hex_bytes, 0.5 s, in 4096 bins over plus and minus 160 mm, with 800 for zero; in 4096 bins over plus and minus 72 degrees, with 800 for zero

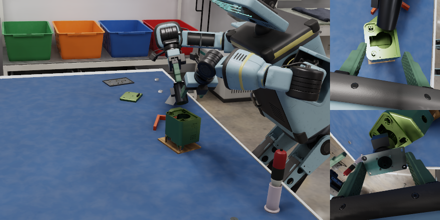R 83 568 1717, 21 77 -61, 7 61 79, 69. L 128 567 1582, -21 75 62, 96 4 28, 62. Base. Camera 807, 2 37 93, 100 -5 0

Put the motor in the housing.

7A06C88B36548616977585238265907CC5F38926F6800800800
